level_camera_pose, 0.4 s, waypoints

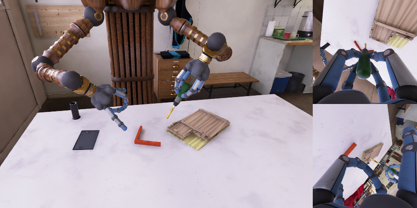R -150 475 822, 72 63 28, 68 -73 -11, 0, tips 0 -7 162, 133 0 168, 0 7 162, -133 0 168. L 137 401 851, -49 87 -10, 84 50 20, 30, tips 0 25 178, 27 0 178, 2 -24 178, -22 0 177. Base. Camera 629, 1 48 88, 100 -1 0
R463619456572563528568427489000t500500500i500500500m500500500r500500500 L534600463451587490584550520030t500500500i500500500m500500500r500500500 B500500500

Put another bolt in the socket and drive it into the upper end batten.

R470614461588537529547437438000t500501499i499500501m501497498 L522583465451587490584550520014t504473483i455506468m496540471r526491484 B500501500
